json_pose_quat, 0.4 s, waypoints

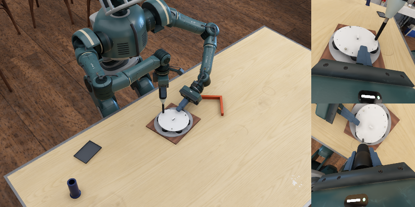R 371 -20 179, 1 0 -100, 82 -57 0, 37. L 409 53 39, 9 -93 -37, -100 -10 0, 0. Base. Camera 1393 -872 1432, -55 44 -71, 64 77 -2
{"right": {"position": [0.371, -0.020, 0.179], "rotation": [0.000, 0.886, 0.464, 0.003], "gripper": 0.037}, "left": {"position": [0.409, 0.053, 0.039], "rotation": [0.379, 0.611, -0.556, 0.417], "gripper": 0.000}, "base": [0.000, 0.000, 0.000]}

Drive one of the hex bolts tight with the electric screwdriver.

{"right": {"position": [0.372, -0.018, 0.175], "rotation": [-0.001, 0.885, 0.465, 0.001], "gripper": 0.027}, "left": {"position": [0.408, 0.054, 0.035], "rotation": [0.374, 0.614, -0.563, 0.408]}}
